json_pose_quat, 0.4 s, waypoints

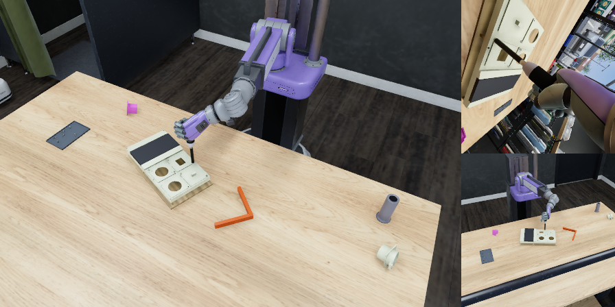R 676 -83 189, -5 -96 -29, 94 5 -34, 0, tips 36 65 102, 19 31 74, 5 29 74, -8 26 70, -18 29 64. Base. Camera 1429 524 1021, -63 -33 -71, -47 88 1
{"arm": {"position": [0.676, -0.083, 0.189], "rotation": [0.325, 0.474, 0.648, -0.500], "gripper": 0.000, "thumb": [0.036, 0.065, 0.102], "index": [0.019, 0.031, 0.074], "middle": [0.005, 0.029, 0.074], "ring": [-0.008, 0.026, 0.070], "little": [-0.018, 0.029, 0.064]}, "base": [0.000, 0.000, 0.000]}

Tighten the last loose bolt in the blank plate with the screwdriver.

{"arm": {"position": [0.686, -0.084, 0.189], "rotation": [0.305, 0.457, 0.657, -0.516], "thumb": [0.034, 0.070, 0.100], "index": [0.019, 0.031, 0.056], "ring": [-0.008, 0.026, 0.069], "little": [-0.016, 0.029, 0.062]}}
